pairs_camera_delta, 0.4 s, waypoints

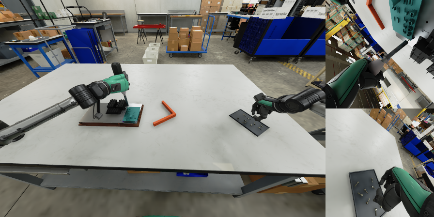R 454 41 542, 2 72 70, 31 -67 68, 3, tips 17 34 106, 18 60 108, 7 43 74, -10 40 66, -21 39 59. L -207 -142 539, -26 -57 78, -96 5 -28, 0, tips 16 -62 116, 22 -47 118, 5 -32 116, -10 -38 75, -23 -36 73. Base. Head 2 29. Camera 432, -1 -73 -69

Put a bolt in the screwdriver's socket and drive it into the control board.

R: position x=+0 y=+0 z=+0 grip=-1 thumb thumb_x=+0 thumb_y=+0 thumb_z=+0 index index_x=+0 index_y=+0 index_z=+0 middle middle_x=+0 middle_y=+0 middle_z=+0 ring ring_x=+0 ring_y=+0 ring_z=+0 little little_x=+0 little_y=+0 little_z=+0 | L: position x=-2 y=+3 z=-1 rotation rx=-0.4 ry=+0.1 rz=-0.1 grip=+1 thumb thumb_x=+9 thumb_y=-12 thumb_z=-7 index index_x=-3 index_y=+11 index_z=-6 middle middle_x=+0 middle_y=+1 middle_z=-1 ring ring_x=+0 ring_y=-2 ring_z=-9 little little_x=+1 little_y=-3 little_z=-13 | base forward=+0 left=+0 turn_left=+0.0
